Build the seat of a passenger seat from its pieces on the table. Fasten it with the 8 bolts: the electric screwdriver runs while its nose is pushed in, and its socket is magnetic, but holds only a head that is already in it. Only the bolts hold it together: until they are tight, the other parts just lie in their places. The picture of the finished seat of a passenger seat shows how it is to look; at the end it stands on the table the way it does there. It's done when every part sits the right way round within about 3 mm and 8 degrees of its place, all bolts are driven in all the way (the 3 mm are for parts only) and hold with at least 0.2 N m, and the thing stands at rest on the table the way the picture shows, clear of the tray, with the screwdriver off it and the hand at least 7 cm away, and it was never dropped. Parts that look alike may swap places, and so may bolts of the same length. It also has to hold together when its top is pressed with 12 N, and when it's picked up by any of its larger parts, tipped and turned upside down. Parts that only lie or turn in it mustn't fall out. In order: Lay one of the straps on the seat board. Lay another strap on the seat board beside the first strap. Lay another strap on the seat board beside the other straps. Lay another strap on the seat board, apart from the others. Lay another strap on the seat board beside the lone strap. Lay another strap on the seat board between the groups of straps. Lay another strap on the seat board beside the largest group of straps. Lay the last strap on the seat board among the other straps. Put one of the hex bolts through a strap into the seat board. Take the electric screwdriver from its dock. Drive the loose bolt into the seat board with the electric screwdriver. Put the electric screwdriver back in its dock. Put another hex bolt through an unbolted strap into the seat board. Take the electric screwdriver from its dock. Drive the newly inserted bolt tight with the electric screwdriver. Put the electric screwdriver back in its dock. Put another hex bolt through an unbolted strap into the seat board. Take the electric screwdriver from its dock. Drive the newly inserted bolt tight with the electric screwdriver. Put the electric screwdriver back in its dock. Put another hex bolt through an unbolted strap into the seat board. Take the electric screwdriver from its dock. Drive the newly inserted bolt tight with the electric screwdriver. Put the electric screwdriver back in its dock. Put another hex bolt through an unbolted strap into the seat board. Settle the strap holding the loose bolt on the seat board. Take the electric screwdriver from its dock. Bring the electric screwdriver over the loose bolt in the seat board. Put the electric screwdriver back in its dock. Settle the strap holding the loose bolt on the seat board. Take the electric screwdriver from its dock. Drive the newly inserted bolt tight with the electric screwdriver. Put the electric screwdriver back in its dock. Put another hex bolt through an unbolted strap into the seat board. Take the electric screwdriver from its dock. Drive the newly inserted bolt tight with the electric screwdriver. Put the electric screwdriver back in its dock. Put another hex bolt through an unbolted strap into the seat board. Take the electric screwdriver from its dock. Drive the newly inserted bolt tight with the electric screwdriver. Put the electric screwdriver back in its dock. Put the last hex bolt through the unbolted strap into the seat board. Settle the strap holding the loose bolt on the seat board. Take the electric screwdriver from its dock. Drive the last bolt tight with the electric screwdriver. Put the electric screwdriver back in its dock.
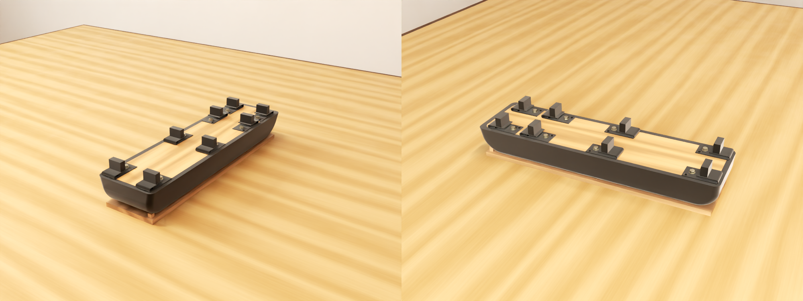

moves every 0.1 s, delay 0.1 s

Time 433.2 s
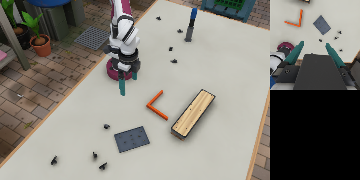C551 R492677395500600499449500414080

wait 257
R500500500500500500460
R497498499501502500460
R492499498502506500460
R483514495505518499469
R476532491509532499500
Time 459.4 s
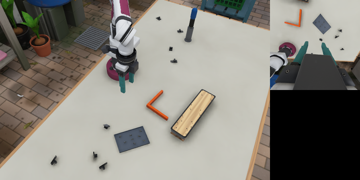C551 R488679394501600503438503421035

R474540491512538499500
R474542492512539500500
R476544493512538502500
R477545493512536503500
R478545494512535503500
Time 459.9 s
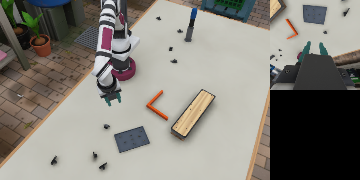C551 R474703390511597523402515483032

R480545496512534503500
R480545497512532504500
R479545497512530505500
R481546497511526504500
R485546499509521504500
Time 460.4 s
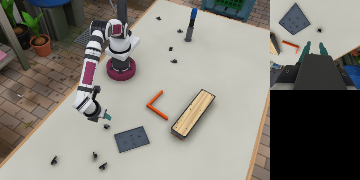C551 R462730389524590538411504546032

R490539500506514503500
R493529499503508502500
R496518499
R499510500
R500504500
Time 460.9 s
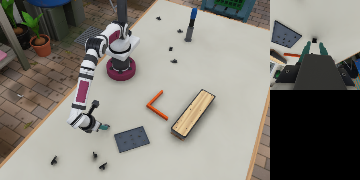C551 R460741389526588540417499555032

hold
hold
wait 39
R501501500
R502504502
R503507503
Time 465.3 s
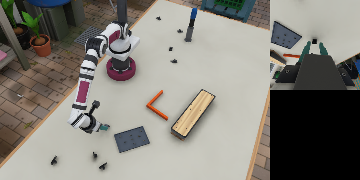C551 R460743389525588539417499555032

R503509504
R503509505
R503507503
R502504501
hold
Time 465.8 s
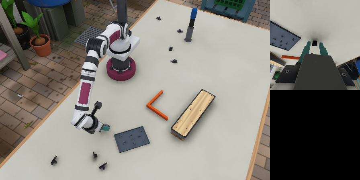C551 R462746391525588539417499555032

hold
R500500500500500500497
R500500500500500500496
R500500500500500500497
hold
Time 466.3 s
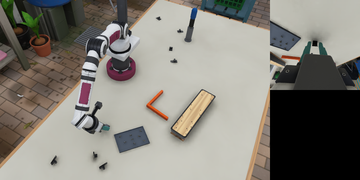C551 R462747391525588539417499555026

R500500500500500500497
hold
R500500500500500500497
hold
R500500500500500500497
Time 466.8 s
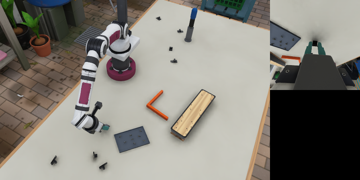C551 R462747391525588539417499555020

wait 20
R500498500
R500493500
R499488501500501502500
R498482502500505506500
R497480503500509512500
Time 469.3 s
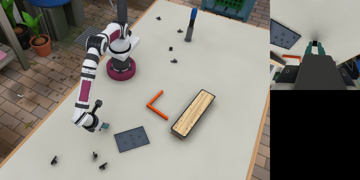C551 R462741391523590538419496558020

R497485503500514520500
R498490502499519525500
R497494502498522527500
R497497502496522528500
R497498502494522528500
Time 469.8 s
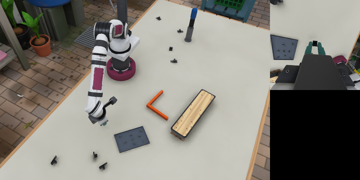C551 R460736393492594533453468582020

R497499501493522527500
R497501501491522527500
R497503502489521527500
R496505503487521526500
R496509502486520525500
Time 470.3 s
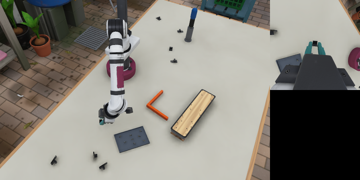C551 R458737394457586526507474596020

R496514501486518523500
R496515501488515519500
R497511500491510513500
R499506500494505508500
R500505500497502504500
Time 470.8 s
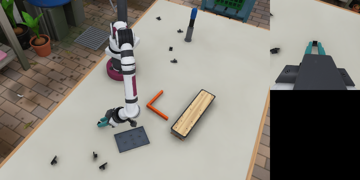C551 R457744394437574524534499594020

R502505500
R504505499
R505507498500500499496
R504508498500500499508
R504508499
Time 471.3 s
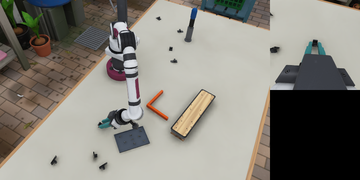C551 R459747394437574524535499594020

R504509499
R504508499
R503506500
R502504500
R502502499500500500497
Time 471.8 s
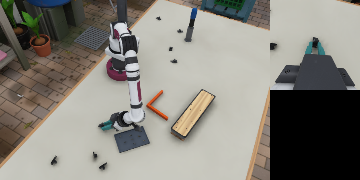C551 R461750393437574524534499594018

R502501499500500500514
hold
hold
hold
hold
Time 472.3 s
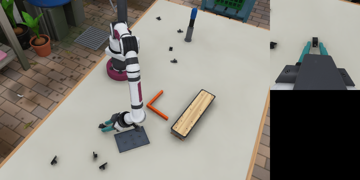C551 R461750393437574524534499594032

hold
R500498500
R500493500
R499488500499500499500
R497481501498500495500
R496479502497500490497
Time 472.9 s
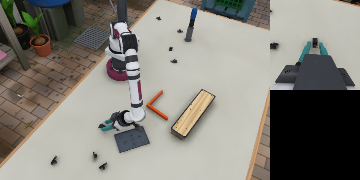C551 R461746393438575523534500594032

R496486502495500484496
R496494502494500478508
R497500501493500474508
R497504500491500473500
R497509501491501475500
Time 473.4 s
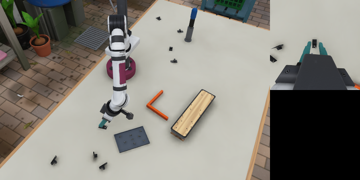C551 R459742394476597510533499594029

R498511500493501479500
R500509499495500486500
R501505499496500491500
hold
R500500500500500499503
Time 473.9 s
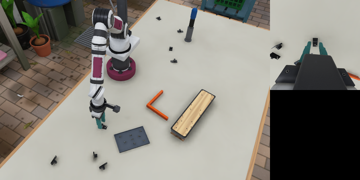C551 R458746394500600501534500594029

hold
hold
R501500500500500500497
hold
R500500500
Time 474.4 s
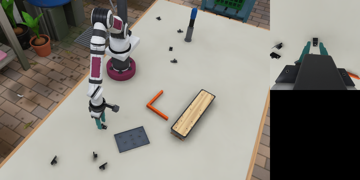C551 R459746394500600501533499594029

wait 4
R500500500500500500503
hold
hold
R500500500500500500497
hold
